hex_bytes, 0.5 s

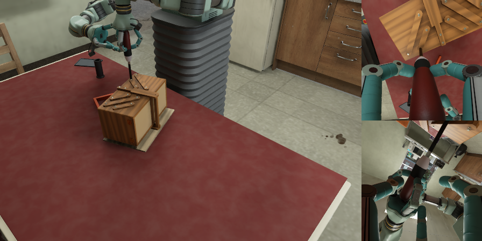R -280 506 1206, 83 11 -55, 56 0 83, 70, tips 0 -43 146, 37 21 147, -37 21 146. L -226 513 1156, -2 100 -5, -26 -5 -96, 26, tips 0 22 132, 18 -10 132, -18 -9 132. Base. Camera 835, 0 61 79, 100 1 0

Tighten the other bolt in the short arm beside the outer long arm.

8008008008008008008258008008008008008008008008007FD8088078007EF8D3EBD800800800800800800800800800800800800
